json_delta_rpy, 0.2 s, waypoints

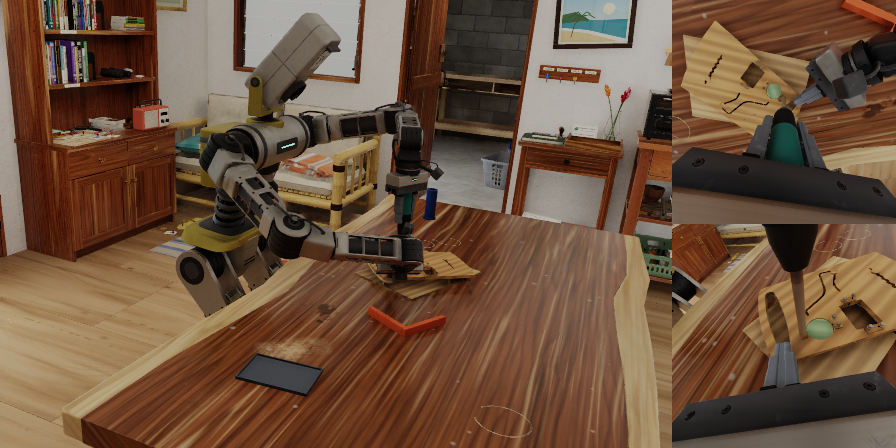R 444 -15 46, -41 70 -58, 86 51 0, 0. L 453 23 190, 2 0 -100, -43 -90 0, 32. Base. Camera 888 -1469 669, -37 88 -31, 91 41 6

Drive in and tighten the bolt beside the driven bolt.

{"right": {"position": {"x": 0.1, "y": 0.1, "z": -1.0}, "rotation": {"roll": -0.1, "pitch": 0.0, "yaw": 0.0}}, "left": {"position": {"x": 2.2, "y": 0.9, "z": 1.0}, "rotation": {"roll": 0.1, "pitch": 0.8, "yaw": 0.0}, "grip": 0.00}, "base": {"forward": -0.1, "left": 0.0, "turn_left": 0.0}}
